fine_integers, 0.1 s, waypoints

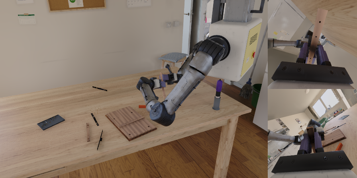R 421 34 197, 23 92 32, 87 -5 -48, 15. L 401 72 159, -23 -92 -33, 87 -4 -48, 29. Base. Camera -298 1193 763, 59 -69 -43, -77 -63 -4
42061,3385,19655,-12189,-5102,-10984,1515,40120,7191,15869,13407,18072,-14754,2915,0,0,0

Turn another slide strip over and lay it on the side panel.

42129,3457,19590,-12258,-5152,-10913,26,40150,7250,15897,13442,18009,-14689,15,5,-4,0
